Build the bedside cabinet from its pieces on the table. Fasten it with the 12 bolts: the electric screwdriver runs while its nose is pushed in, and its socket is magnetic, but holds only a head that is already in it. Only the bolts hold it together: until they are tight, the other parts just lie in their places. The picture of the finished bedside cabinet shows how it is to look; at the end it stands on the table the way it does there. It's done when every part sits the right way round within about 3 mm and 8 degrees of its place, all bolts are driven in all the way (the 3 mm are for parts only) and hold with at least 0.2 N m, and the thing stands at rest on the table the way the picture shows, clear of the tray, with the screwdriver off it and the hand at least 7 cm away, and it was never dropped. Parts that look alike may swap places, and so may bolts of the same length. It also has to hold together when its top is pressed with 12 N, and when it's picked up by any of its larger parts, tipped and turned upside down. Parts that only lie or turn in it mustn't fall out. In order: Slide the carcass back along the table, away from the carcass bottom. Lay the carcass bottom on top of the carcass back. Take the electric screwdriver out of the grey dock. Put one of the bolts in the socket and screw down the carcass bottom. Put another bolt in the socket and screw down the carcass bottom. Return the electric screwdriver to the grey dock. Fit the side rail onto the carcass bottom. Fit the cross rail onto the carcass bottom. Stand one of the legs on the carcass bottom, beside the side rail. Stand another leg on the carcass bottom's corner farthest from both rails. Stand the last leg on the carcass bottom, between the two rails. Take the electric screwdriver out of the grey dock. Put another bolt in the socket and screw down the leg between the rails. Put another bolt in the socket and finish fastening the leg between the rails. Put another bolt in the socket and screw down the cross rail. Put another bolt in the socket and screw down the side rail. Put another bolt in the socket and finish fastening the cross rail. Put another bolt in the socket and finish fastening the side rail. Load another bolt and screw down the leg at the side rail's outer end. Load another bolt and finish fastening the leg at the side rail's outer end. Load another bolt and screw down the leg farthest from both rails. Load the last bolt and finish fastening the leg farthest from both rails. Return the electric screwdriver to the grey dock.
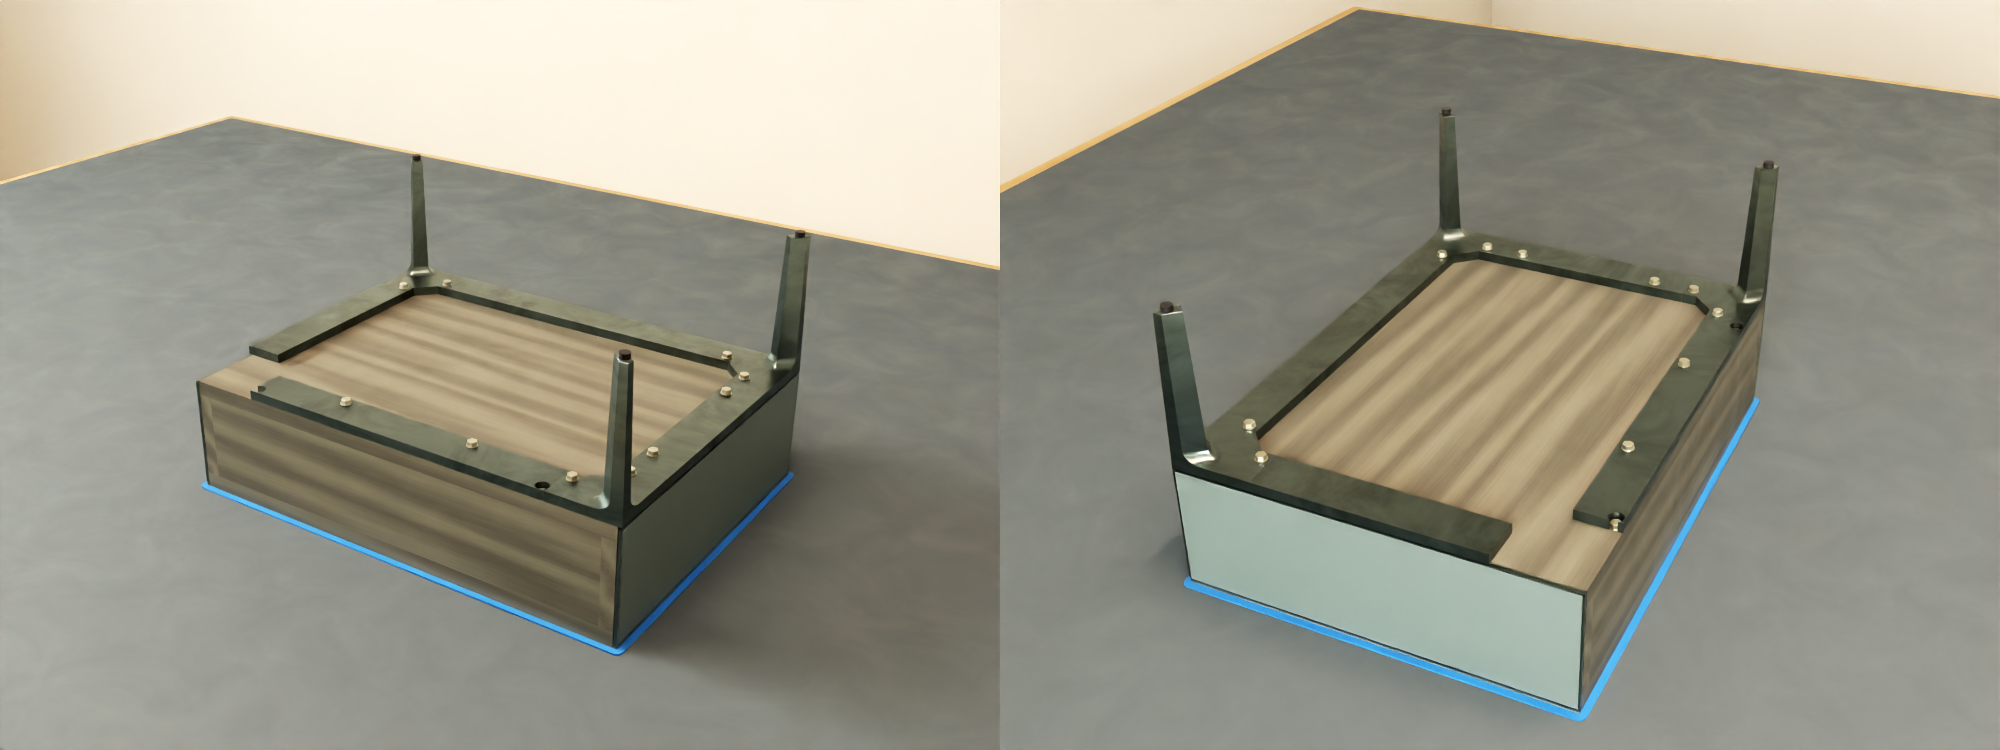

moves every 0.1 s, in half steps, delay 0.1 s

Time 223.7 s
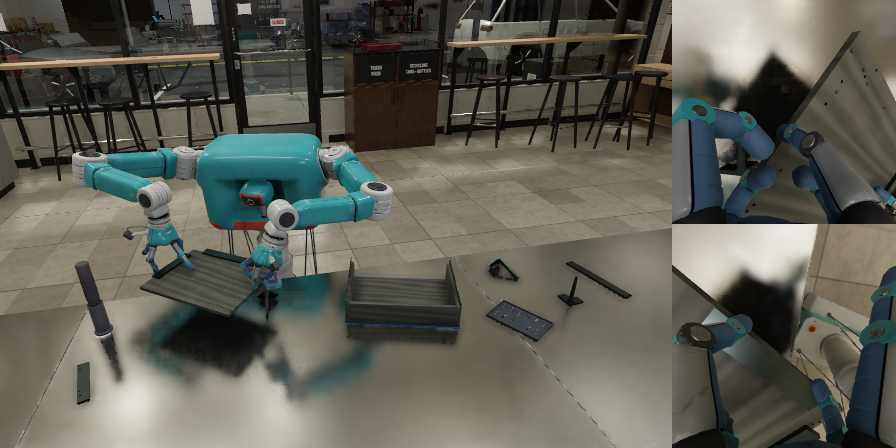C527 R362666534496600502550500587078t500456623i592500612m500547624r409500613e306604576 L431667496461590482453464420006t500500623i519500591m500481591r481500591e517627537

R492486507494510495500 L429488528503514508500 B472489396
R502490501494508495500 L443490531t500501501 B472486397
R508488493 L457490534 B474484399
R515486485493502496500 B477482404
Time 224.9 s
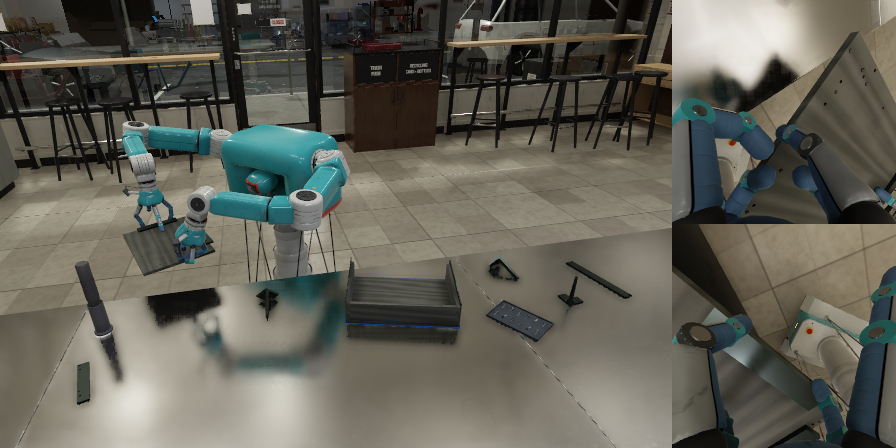C527 R334666598497600504584500555078t500456623i592500612m500547624r409500613e307605663 L378667533456590501422463450006t500500623i519500591m500481591r481500591e473626526

R542488427492488498500e523498435 L540490505506492505500 B488466509
R557486421492486498500 L555490502505490507500 B475467511
R551482450492492498500 L534484522 B464470508
R538486470491498495500 L507484531504502505500 B455472513
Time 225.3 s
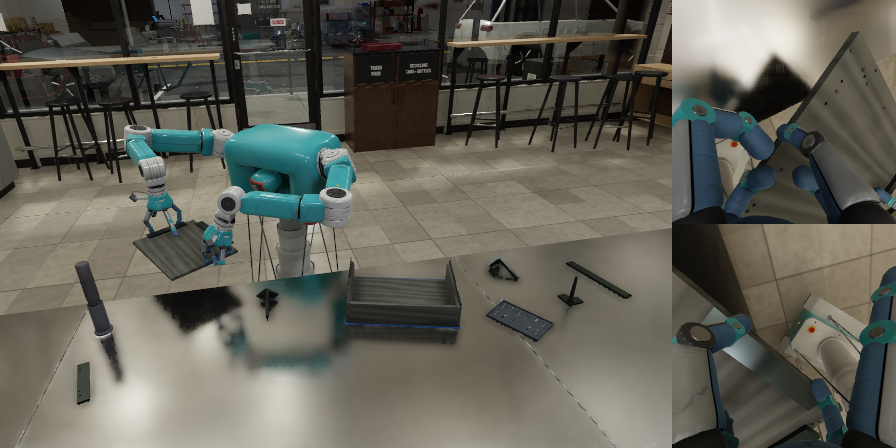C527 R349666587497600504573500569078t500456623i592500612m500547624r409500613e313605649 L404667530457590493433463436007t500500623i519500591m500481591r481500591e495626533

R541490465491498495500 L506490523506502505500 B447474522
R549488458493496496500 L516492517505502507500 B440476529
R554484465 L517488520505502507500 B436479531
R551490472492500494500 L507488522503502506500t500501501e518494505 B434482532
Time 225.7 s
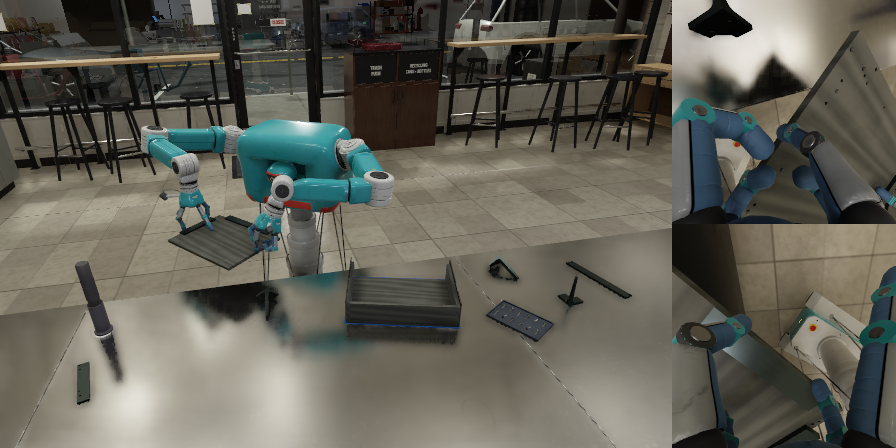C527 R375666592496600503559500581078t500456623i592500612m500547624r409500613e329606647 L440667547459590486445463425007t500501623i519500591m500481591r481500591e528626563

R545492474492500494500 L499490520 B435486533
R543490477 L493492519 B439489531
R536490483 L482494518 B444492527
L470490518503508508500 B451495522
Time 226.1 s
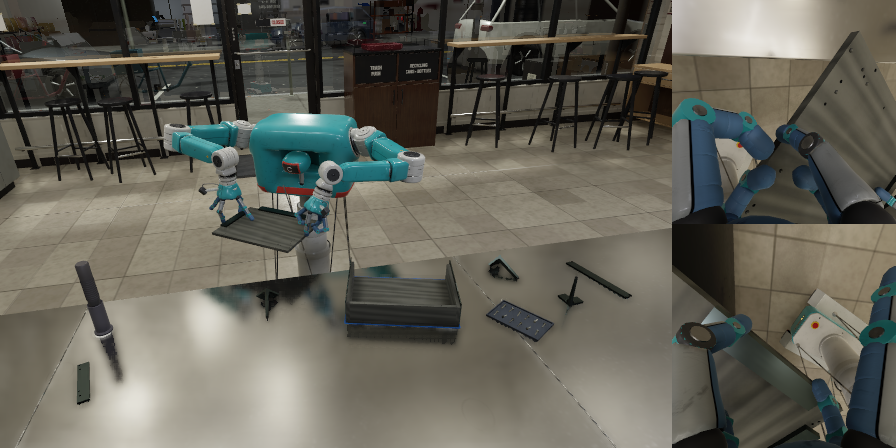C527 R406666608496600502542500591078t500456623i592500612m500547624r409500613e351606653 L477667576462590478460463416005t500499623i519500591m500481591r481500591e564624615

R521490495495508493500 L459490517503510508500 B461497516
R516492495 L454492514503512508500 B471499511
R513490493497508494500 L451494513503512508500t500503501 B482499504
R507488499497510494500 L444490516503512508500 B494500499
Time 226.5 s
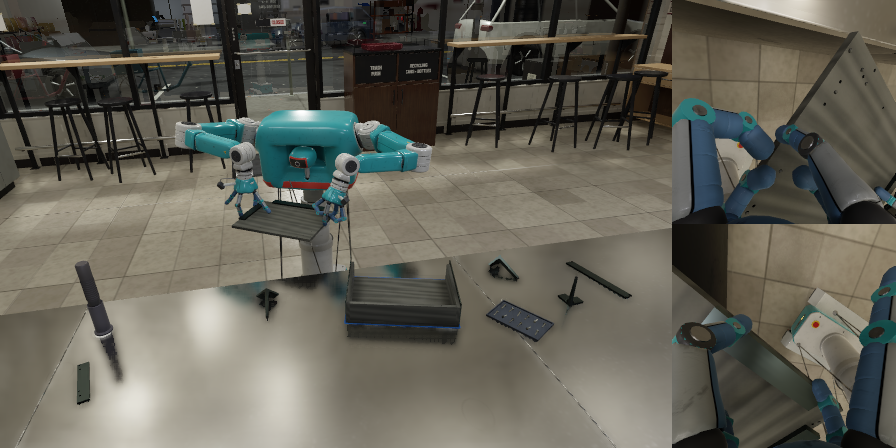C527 R412666620496600502540500592078t500456623i592500612m500547624r409500613e356606661 L485667589463590477462463415005t500499623i519500591m500481591r481500591e570625633

R513488498495508493500 L451490517 B506500504
R527490487495504493500 L470492518t500503502 B518500517
R548488478494498495500 L497492523503500508500 B529501534
R569486468494492495500 L521492524503494508500 B538502554
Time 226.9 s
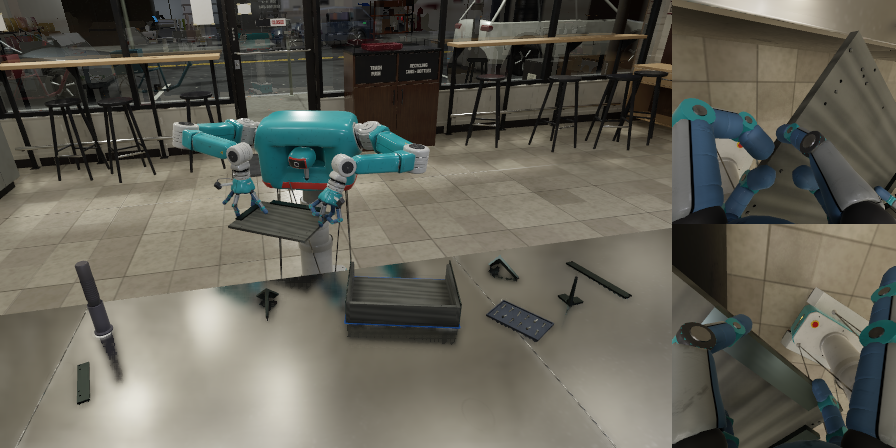C527 R411666615496600502540500592078t500456623i592500612m500547624r409500613e354606659 L484667584463590477462463415006t500500623i519500591m500481591r481500591e568625629

R581488466495488493500 L535492527503494508500 B547505564
R577488473497490494500 L524492528503496508500 B555507567
R564488486497496494500 L504492522503498508500 B562510566
R547488495 L485492517 B565512562
